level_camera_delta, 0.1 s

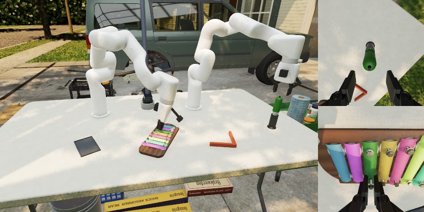R 8 543 952, -20 98 9, -37 1 -93, 11. L 674 361 1015, 0 100 0, 64 0 -77, 60. Camera 1360, 0 41 91, 100 0 0

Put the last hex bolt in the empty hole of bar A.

R501501500500500500489 L500500500
